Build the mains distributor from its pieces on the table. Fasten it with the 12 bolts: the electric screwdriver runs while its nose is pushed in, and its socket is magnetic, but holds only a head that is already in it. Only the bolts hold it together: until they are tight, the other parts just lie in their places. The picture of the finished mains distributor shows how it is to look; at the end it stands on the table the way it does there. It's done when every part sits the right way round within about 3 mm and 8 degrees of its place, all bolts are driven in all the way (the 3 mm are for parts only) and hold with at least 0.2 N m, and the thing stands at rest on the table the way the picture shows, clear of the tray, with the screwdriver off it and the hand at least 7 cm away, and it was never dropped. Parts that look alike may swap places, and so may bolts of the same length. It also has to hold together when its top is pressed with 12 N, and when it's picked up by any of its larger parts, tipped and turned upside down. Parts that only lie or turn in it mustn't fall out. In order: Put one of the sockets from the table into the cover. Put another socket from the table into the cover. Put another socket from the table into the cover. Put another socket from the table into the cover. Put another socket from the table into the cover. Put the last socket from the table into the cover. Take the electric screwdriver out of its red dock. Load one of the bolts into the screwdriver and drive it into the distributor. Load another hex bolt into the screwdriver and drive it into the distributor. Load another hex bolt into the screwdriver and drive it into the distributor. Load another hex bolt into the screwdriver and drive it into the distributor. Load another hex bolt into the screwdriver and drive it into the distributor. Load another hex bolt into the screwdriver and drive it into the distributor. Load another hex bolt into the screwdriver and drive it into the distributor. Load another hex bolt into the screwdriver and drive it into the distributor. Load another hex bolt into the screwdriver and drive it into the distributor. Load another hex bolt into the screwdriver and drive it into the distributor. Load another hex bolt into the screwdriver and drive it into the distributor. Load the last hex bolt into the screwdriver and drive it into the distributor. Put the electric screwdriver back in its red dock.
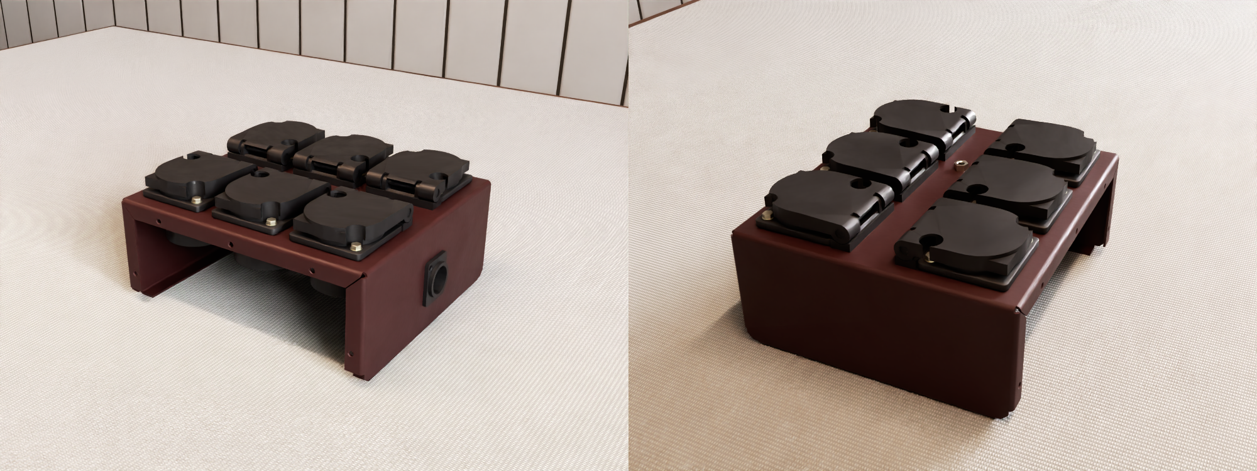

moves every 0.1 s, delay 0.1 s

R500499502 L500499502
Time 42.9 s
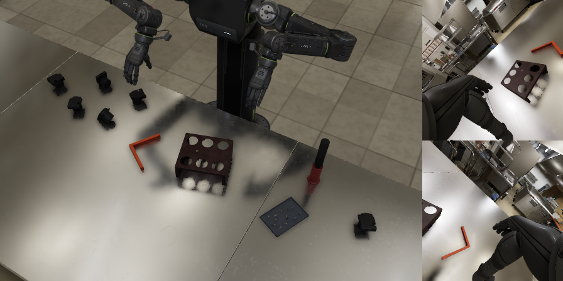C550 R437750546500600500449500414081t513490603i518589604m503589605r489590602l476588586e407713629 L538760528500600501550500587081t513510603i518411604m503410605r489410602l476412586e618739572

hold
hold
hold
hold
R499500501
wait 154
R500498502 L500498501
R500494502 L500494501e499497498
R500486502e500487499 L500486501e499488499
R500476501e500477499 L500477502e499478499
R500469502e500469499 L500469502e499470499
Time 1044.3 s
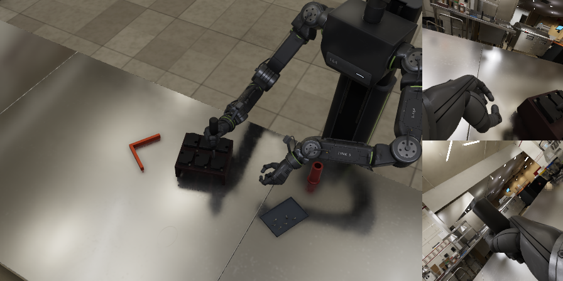C550 R503771481509493401401486492000t531555585i517530560m505528560r493525556l482524553e556793590 L543803473427559535528480594002t515472590i515449592m506464562r492466555l482467550e656768471

R500503501
Rm500509489
R500504501l499510484
hold
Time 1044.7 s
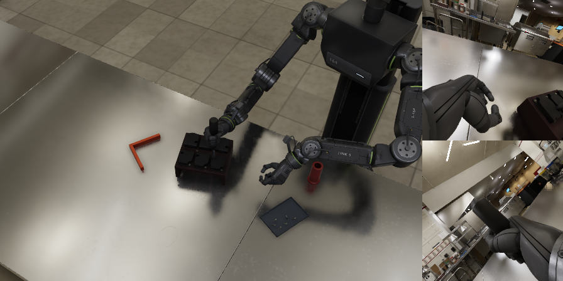C550 R503772481509493401401486492000t531555585i517530560m505528560r493525556l482524553e557793590 L543803473427559535528480594002t515472590i515449592m506464562r492466555l482467550e656768471

Rt498504498
hold
hold
hold
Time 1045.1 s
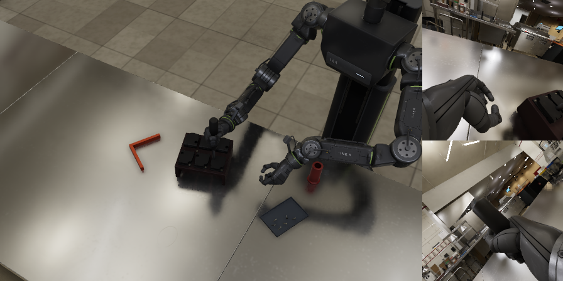C550 R503772481509493401401486492000t531555585i517530560m505528560r493525556l482525553e557793590 L543803473427559535528480594002t515472590i515449592m506464562r492466555l482467550e656768471

R500503501
hold
R500504501
hold
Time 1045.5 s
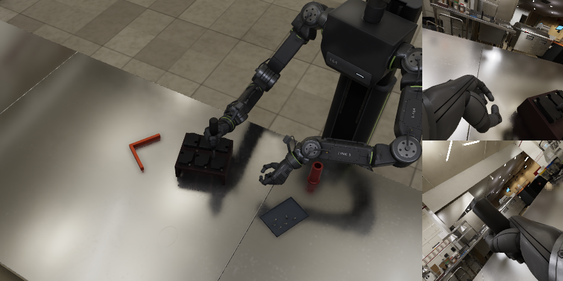C550 R503772481509493401401486492000t531555586i517530560m505528560r493525556l482525553e557793590 L543803473427559535528480594002t515472590i515449592m506464562r492466555l482467550e656768470

hold
hold
R500503501
hold
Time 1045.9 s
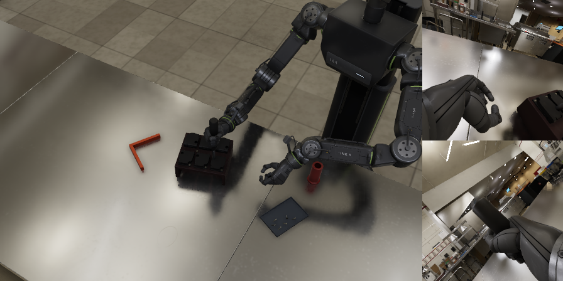C550 R503772481509493401401486492000t531555586i517530560m505528560r493525556l482525553e557793590 L543803473427559535528480594002t515472590i515449592m506464562r492466555l482467550e656768470

hold
hold
hold
hold
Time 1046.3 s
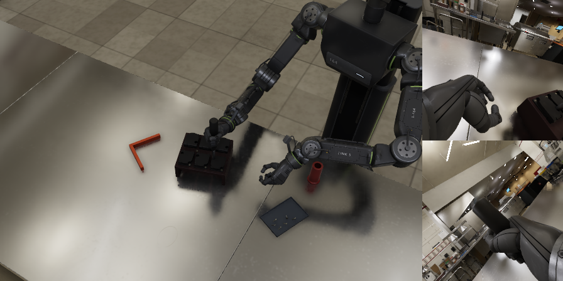C550 R503772481509493401401486492000t531555586i517530560m505528560r493525556l482525553e557793590 L543803473427559535528480594002t515472590i515449592m506464562r492466555l482467550e656768470

hold
Rr498512487
hold
hold
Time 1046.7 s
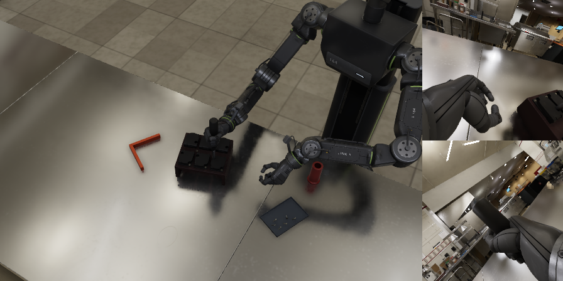C550 R503772481509493401401486492000t531555586i517530560m505528560r493525556l482524553e557793590 L543803473427559535528480594002t515472590i515449592m506464562r492466555l482467550e656768470

Rt497505497l500510484
hold
hold
Rm499509489
Rl499510484
hold
hold
Rt498504498
hold
Rm500509489
hold
hold
hold
Rr499512487
hold
Rt498505497
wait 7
Rt499505497
Rm500509489
hold
Rl499510485
hold
hold
hold
hold
hold
R500501501
R500499501
hold
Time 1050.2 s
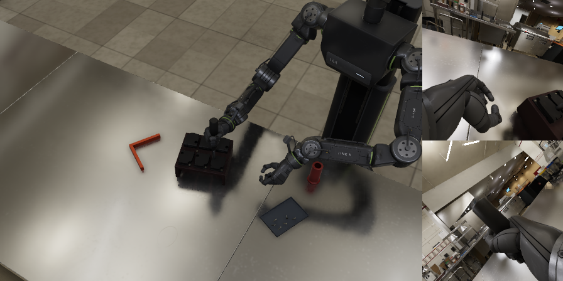C550 R503772481509493401401486492000t531555586i517530560m505528560r493525556l482525553e557793590 L543803473427559535528480594002t515472590i515449592m506464562r492466555l482467550e656768470

hold
R500502501i500508487
R500504501
R500505501t498505497
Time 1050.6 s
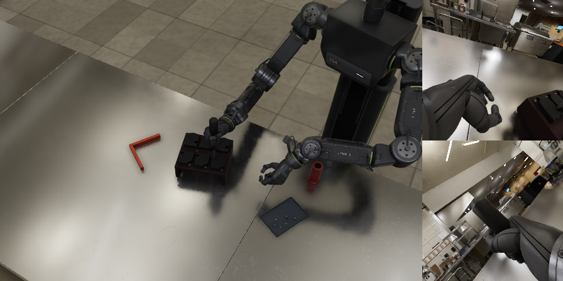C550 R503772481509493401401487492000t531555586i516530560m505528560r493525556l482525553e557793590 L542803473427559535528480594002t515472590i515449592m506464562r492466555l482467550e656768470

R500505501
Ri501507486r498512487
Rt498505497
hold
Rl499510484
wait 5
Ri502507486r499512487
hold
hold
Rl500510484
Rl499510484
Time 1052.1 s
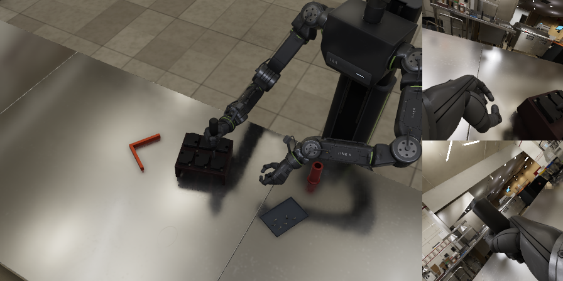C550 R503772481509493401401486492000t530555586i517530560m505528560r493525556l482525553e557793590 L543803473427559535528480594002t515472590i515449592m506464562r492466555l482467550e656768470

Ri501507486
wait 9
Rt498504497
hold
hold
hold
hold
hold
hold
hold
hold
Rr498512487
hold
hold
hold
Rl500510484
hold
Rt498504498
Rl499510484
hold
Ri501507485r499512487
hold
hold
hold
hold
Rt498504498
R500502501
R500500501
R500498501
R500498501m499509488
R500498501
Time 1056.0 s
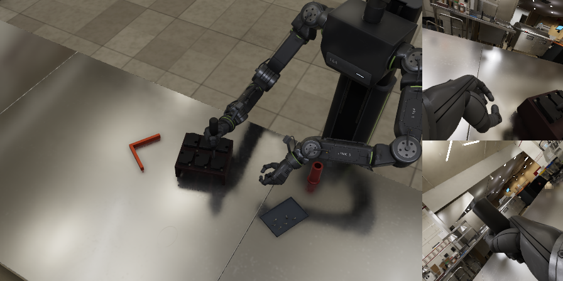C550 R503772481509493401401487492000t530555586i516530560m505528560r493525556l482525553e557793590 L542803473427559535528480594002t515472590i515449592m506464562r492466555l482467550e656768470

hold
hold
Rm500509488
R501502501
R501503501
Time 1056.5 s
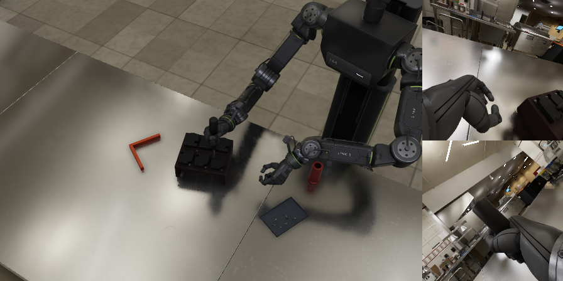C550 R503771481509493401401487492000t530555586i516530560m504528560r493525556l482525553e557793590 L542803473427559535528480594002t515472590i515449592m506464562r492466555l482467550e656768470

R501505501
R501505501
R501505501
R500505501
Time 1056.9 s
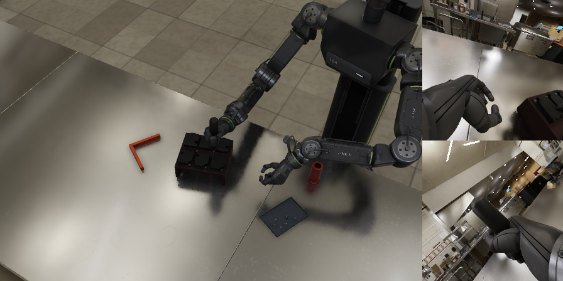C550 R503772481509493401401486492000t530555586i516529560m504528559r493525556l482525553e557793590 L543803473427559535528480594002t515472590i515449592m506464562r492466555l482467550e656768470

R500505500i501507486m500509489r498512487
R500505500
hold
R499506501
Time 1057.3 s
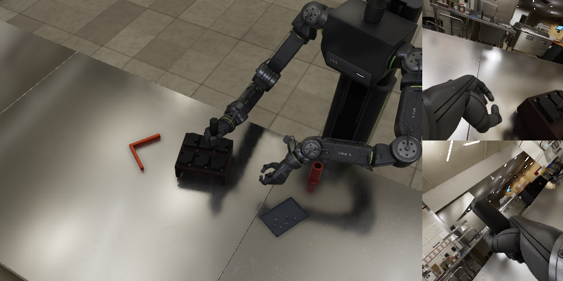C550 R503772481509493401401486492000t530555586i516529560m505528559r492525556l482525553e557793590 L543803473427559535528480594002t515472590i515449592m506464562r492466555l482467550e656768471

hold
hold
hold
hold
hold
hold
Rt498505497l498510484
Rr499512487
Rl499510484
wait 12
Rr498512487
hold
hold
Ri501508487
Rt499505497l500510484
hold
hold
hold
Rl499510484
hold
hold
Rt498505497
hold
hold
